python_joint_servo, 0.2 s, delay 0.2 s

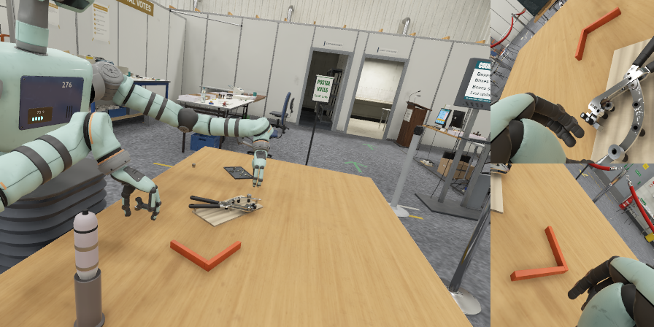R joints 51 48 -45 132 72 -115 102, 443 -118 123, -1 0 -100, 98 18 -1, 29, tips 13 11 105, 12 68 106, 5 36 62. L joints 62 41 -16 45 111 -101 -40, 636 310 87, 0 0 -100, -35 94 0, 24, tips 12 -21 105, 20 -57 105, 6 -58 105. Torso joints 205. Base. Camera 746 -626 449, -16 94 -30, 97 21 14
right.servo_j([0.893, 0.842, -0.779, 2.311, 1.265, -2.013, 1.785])
right.gripper.move(0.029)
right.move_thumb(0.013, 0.011, 0.105)
right.move_index(0.012, 0.068, 0.106)
right.move_middle(0.005, 0.036, 0.062)
left.servo_j([1.090, 0.718, -0.284, 0.784, 1.933, -1.768, -0.692])
left.gripper.move(0.024)
left.move_thumb(0.012, -0.021, 0.105)
left.move_index(0.020, -0.057, 0.105)
left.move_middle(0.006, -0.058, 0.105)
torso.move(0.205)
base.move(0.000, 0.000, 0.000)

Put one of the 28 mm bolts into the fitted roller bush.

right.servo_j([0.904, 0.831, -0.788, 2.306, 1.270, -2.028, 1.797])
right.move_middle(0.005, 0.037, 0.062)
left.servo_j([1.092, 0.718, -0.280, 0.767, 1.937, -1.770, -0.707])
base.move(0.001, 0.030, 0.000)
